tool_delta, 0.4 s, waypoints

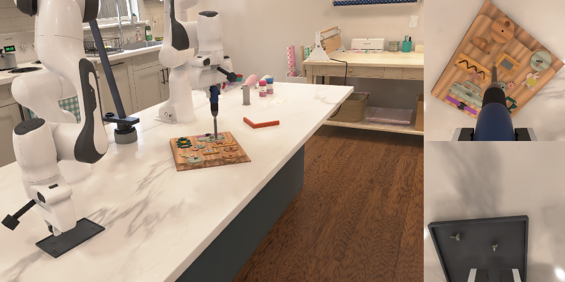R -437 525 828, 0 100 0, -74 0 68, 10. L -12 321 1368, 1 100 -1, -68 0 -73, 34. Camera 567, -2 35 94, 100 6 0

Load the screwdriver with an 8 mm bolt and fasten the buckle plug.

R499500524500500499500 L500500499500500500490
